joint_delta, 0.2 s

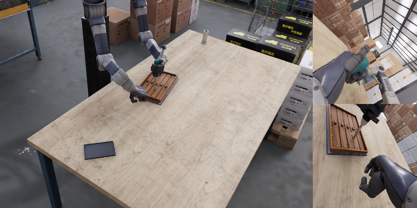R joints 32 40 1 61 37 -102 -87, 519 -358 63, 0 0 -100, 48 88 0, 4, tips 18 33 106, 18 61 108, 6 44 75, -10 40 66, -21 39 60. L joints -21 25 -15 59 128 -41 -23, 484 -213 217, -29 -92 26, -96 28 -8, 0, tips 65 -96 78, 21 -39 83, 5 -30 71, -11 -28 65, -29 -47 75. Torso joints 575. Base. Camera 1277 -1450 1115, -40 68 -62, 83 55 7

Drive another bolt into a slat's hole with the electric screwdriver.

R500501500498500501499501t500500500i500499500m500500500r500500500l500500501 L497501502491504497493500t500501502i501499495m500498494r500498497l500500499 B500500500
